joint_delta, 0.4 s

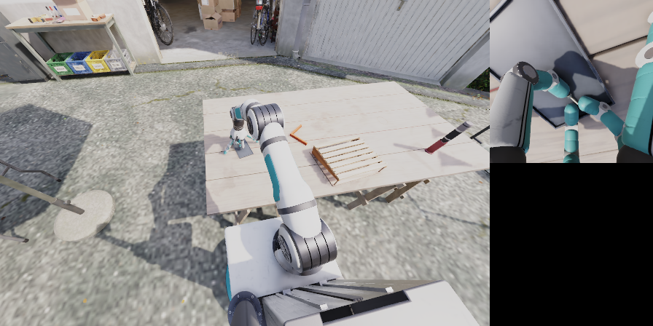R joints -7 62 66 0 52 -8, 731 77 762, 0 0 -100, 97 26 0, 19, tips 0 -18 133, 113 -37 129, 10 14 132, -10 14 133, -113 -37 129. Torso joints 637. Base. Head -11 55. Camera 14 174 1573, 57 -11 -82, -18 -98 0

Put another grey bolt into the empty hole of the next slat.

R501503499500499499491t500504499i500500500m497496500r503496500l500500500 B500500500
